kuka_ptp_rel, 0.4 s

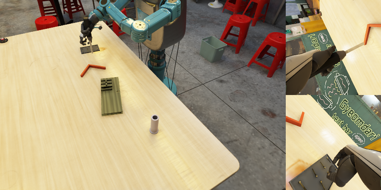R joints 38 36 -37 107 24 -75 36, 549 -214 48, 3 0 -100, 100 9 3, 3, tips 18 34 106, 18 60 108, 6 43 74. L joints 90 23 -73 104 24 -96 -1, 616 130 291, 52 68 -52, -73 67 15, 0, tips 65 -96 79, 21 -37 81, 5 -34 71. Torso joints 255. Base. Camera 839 1181 833, -36 -61 -71, -87 50 1

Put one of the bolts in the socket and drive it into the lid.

R: PTP_REL {A1 -1.03, A2 -5.59, A3 0.29, A4 -0.40, A5 -11.94, A6 -9.39, A7 13.31}
R: GRIP(2.3)
